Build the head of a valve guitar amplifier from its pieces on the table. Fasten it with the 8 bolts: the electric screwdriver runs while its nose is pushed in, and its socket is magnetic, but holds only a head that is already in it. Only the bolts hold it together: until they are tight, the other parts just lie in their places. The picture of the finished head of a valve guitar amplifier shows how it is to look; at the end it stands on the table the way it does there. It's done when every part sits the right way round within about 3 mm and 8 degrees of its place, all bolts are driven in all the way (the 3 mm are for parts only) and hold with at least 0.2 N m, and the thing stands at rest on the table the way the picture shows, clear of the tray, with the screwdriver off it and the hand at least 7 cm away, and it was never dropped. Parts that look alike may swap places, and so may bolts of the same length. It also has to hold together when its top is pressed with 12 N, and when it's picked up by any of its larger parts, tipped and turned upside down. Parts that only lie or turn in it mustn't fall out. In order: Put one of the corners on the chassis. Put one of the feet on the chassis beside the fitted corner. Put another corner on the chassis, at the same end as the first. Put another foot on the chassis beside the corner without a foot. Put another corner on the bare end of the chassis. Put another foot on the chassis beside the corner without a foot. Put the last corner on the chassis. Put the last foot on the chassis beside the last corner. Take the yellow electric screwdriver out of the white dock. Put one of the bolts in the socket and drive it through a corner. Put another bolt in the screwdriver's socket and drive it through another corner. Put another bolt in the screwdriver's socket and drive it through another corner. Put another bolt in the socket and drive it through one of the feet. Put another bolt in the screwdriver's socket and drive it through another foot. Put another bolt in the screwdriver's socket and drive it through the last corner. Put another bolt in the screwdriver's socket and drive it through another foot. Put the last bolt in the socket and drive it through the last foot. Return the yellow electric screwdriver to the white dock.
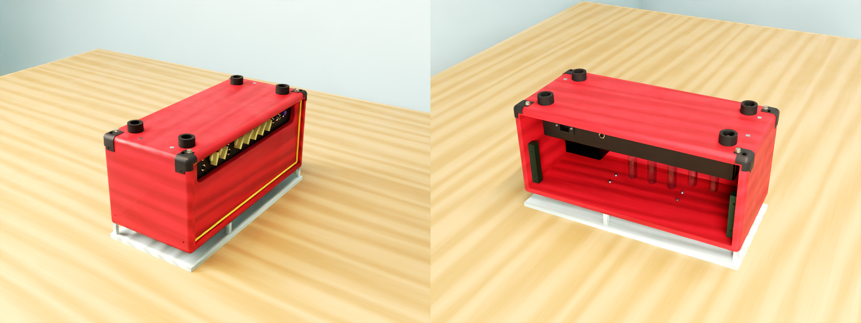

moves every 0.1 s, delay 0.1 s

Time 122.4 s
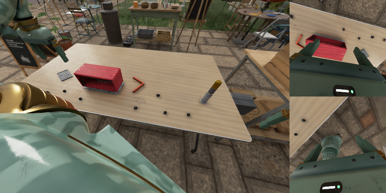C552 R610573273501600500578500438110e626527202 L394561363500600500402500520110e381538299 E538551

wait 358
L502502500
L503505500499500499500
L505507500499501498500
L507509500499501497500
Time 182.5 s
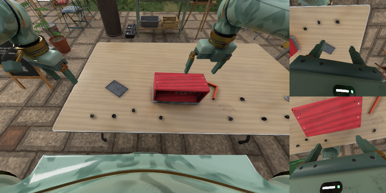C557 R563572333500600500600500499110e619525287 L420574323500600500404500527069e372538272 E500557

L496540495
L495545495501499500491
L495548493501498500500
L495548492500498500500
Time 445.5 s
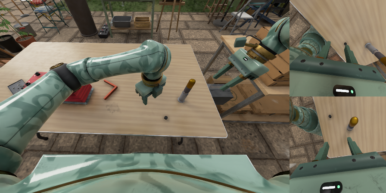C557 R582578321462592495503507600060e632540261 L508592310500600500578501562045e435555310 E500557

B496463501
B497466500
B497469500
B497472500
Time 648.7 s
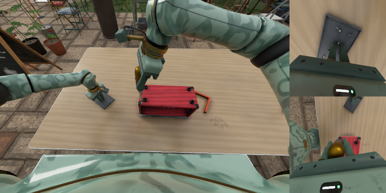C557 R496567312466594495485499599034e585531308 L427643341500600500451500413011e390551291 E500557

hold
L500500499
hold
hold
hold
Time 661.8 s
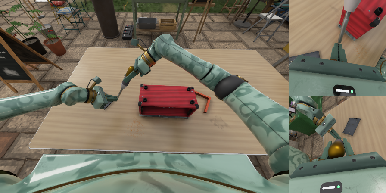C557 R478584335423561479498530595034e577564303 L463614325560573533548500412001e373554266 E500557

R499498497
hold
R501500497500500501500
R502501498
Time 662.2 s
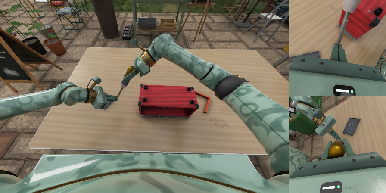C557 R478584334423561480498530596034e577564303 L463614325561572533548500412001e373554266 E500557

R501501500
R500500501
R499500501
R498499500
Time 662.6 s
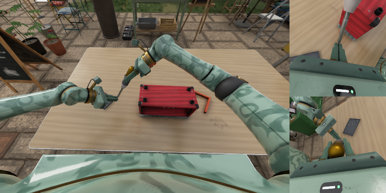C557 R478584335423560479498530595034e578564303 L463614325560573533548500412001e373554267 E500557

R498499500498504498500
R498499499495509497500
R500499499493513496500
R501499498492514496500
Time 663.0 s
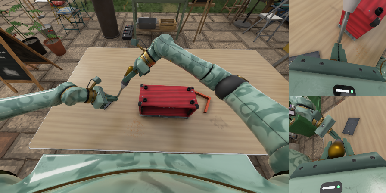C557 R478584335423561482504534594034e578563303 L463614325560573533548500412001e373554266 E500557

R501500499491514496500
R501500500491514496500
R501501501491514495500
R500501501491513495500
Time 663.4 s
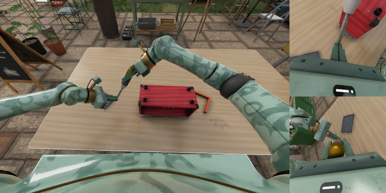C557 R478584335424565491526544586034e581561303 L463614325561572533548500412001e373554266 E500557

R500500501491513495500
R500500501491514495500
R500500500491514495500
R500500499492514495500
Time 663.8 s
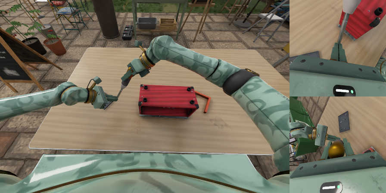C557 R478585336428569497546552572034e582557305 L463614325561572533548500412001e373554266 E500557

R500500499492514495500
R501500499491513496500
R501500499491513496500
R501500499491514495500
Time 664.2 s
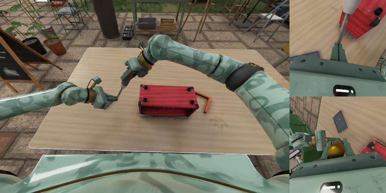C557 R478585336433574502563556554034e581553306 L463614325561572533548500412001e373554266 E500557

R500500500491514495500
R500500499491513495500
R501500499494510497500
hold
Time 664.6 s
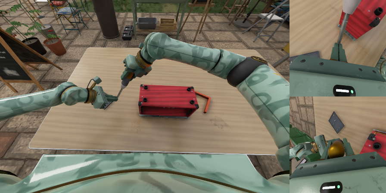C557 R479585337439579506576556531034e580548308 L463614325561572533548500412001e373554266 E500557

R500500499499501500500
hold
hold
hold
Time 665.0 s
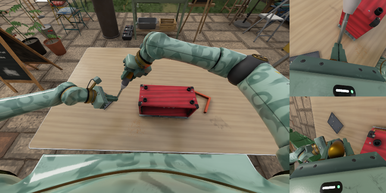C557 R479586337440580506578556527034e580548308 L463614325560573533548500412001e373554266 E500557

hold
Re498508499
hold
hold
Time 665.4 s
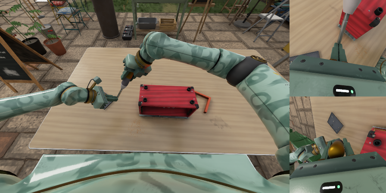C557 R479585336440580507578556527034e580549308 L463614325560573533548500412001e373554266 E500557

hold
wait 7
L501499500500500500514
L501499500500500500506
L501499499500500500504
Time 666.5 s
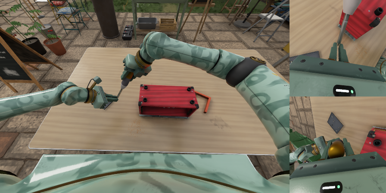C557 R479586336440580506578556527034e580549308 L463614325560573533548500412015e373554267 E500557

L500500499
L499499499
L498498498
L495496496
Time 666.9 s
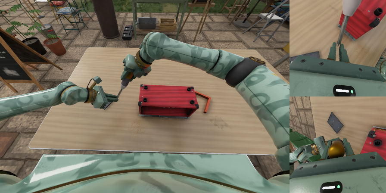C557 R479586336440580506578556527034e579550308 L463614325560573533548500412011e373554267 E500557

L491494493
L488493492
L489494493
L493496496
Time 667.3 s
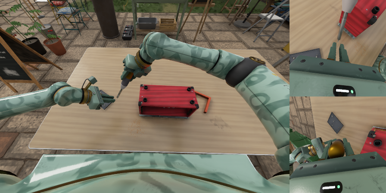C557 R479586336440580506578556527034e579550308 L459612322560573533548500412011e370551263 E500557

L497498498
hold
hold
R500498499
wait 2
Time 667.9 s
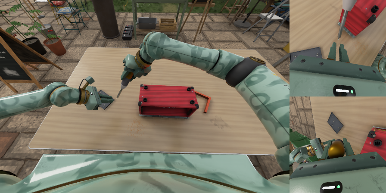C557 R479586336440580506578556527034e579550308 L457611322560573533548500412011e369549261 E500557

hold
hold
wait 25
R502497499 L499501500500501500500
R506493499501500499500 L496503502501505503500
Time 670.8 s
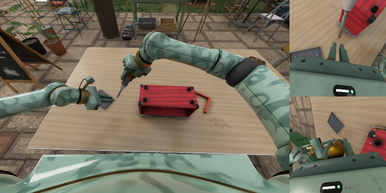C557 R479586336440580506578556527034e579550308 L457611322560573533548500412011e369549261 E500557

R511487500502500498500 L491506504502510506500
R519480501503500496500 L484511508502517510500
R528475502504500495500 L478516511503524515500
R537471502505500493500 L473520513504530519500
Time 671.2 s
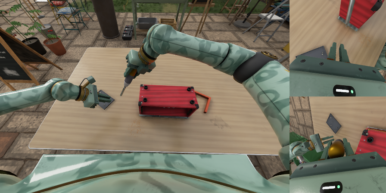C557 R485579337444582509581552529034e583545308 L452615325557579524530507405011e370549264 E500557

R545471501505500492500 L469522515504534520500
R549472501505500491500 L467523515504535521500
R551475502506501491500 L467523516505535522500
R552477503506501491500 L467522517505535522500
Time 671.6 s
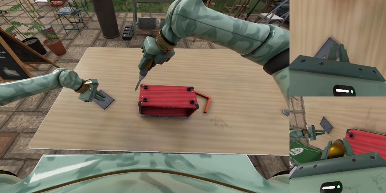C557 R504568337454587516586539532034e595534304 L439625331539592505478515404011e375549273 E500557

R553480503505501490500 L467522518504535522500
R555483502505500490500 L469521517504532520500
R556487502505500490500 L472519515504527517500
R556491502504501490500 L479516511503520513500
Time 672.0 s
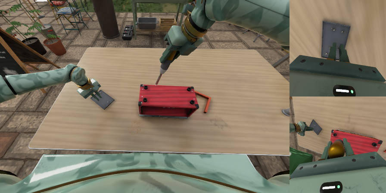C557 R527560338467591524591524534034e608526296 L425634339512599498432507427011e382549284 E500557

R556495501504502490500 L486512508503513509500
R556498502504501491500 L493507504502506505500
R555502503503501491500 L497503501501502502500
R549508502502501492500 L500501500
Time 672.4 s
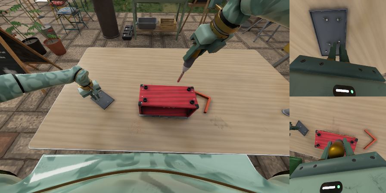C557 R551559339480593530594509534034e620524285 L420639342501600500421501439011e386550288 E500557

R541512501502501493500
R530513501502501495500
R518511500501501497500
R508509499
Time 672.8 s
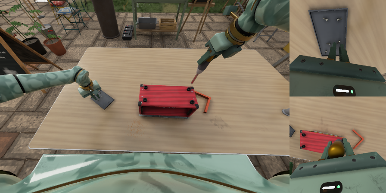C557 R566564340488594533595500532034e627527277 L420639342500600500420501440011e386550288 E500557

R502505499
hold
hold
R500499499
hold
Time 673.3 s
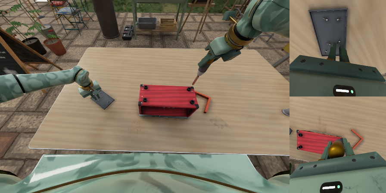C557 R567567340489594533595500532034e628528275 L420639342500600500420501440011e386550288 E500557

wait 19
R500499499
R501501498
R502504498
R501505498
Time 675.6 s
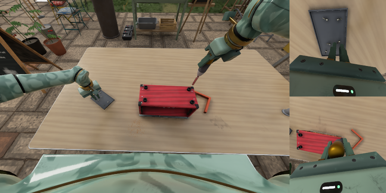C557 R567567339489594533595500532034e628528275 L420639342500600500420501440011e386550288 E500557

R501506498
R500505498
R500503499
hold
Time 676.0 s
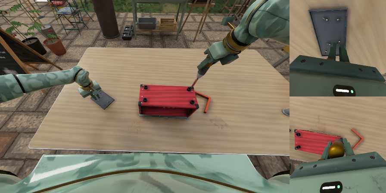C557 R568570339489594533595500532034e628530274 L420639342500600500420501440011e386550288 E500557

hold
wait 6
R500498500
R500499500
R500500499
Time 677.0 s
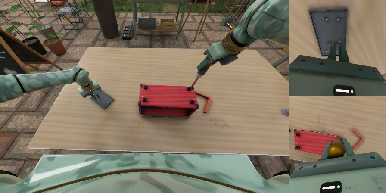C557 R568571339489594533595500532034e628530275 L420639342500600500420501440011e386550288 E500557

R500501498
R500502498
R500503499
R500498500
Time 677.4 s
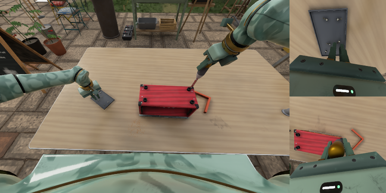C557 R568571339489594533595499532034e629530274 L420639342500600501420501440011e386550288 E500557

hold
R500499499
hold
hold
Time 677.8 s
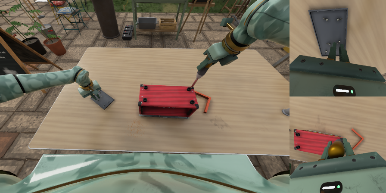C557 R568571339489594533595500532034e628530275 L420639342500600500420501440011e386550288 E500557

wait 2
R500499500
R500499501
R499500500
hold
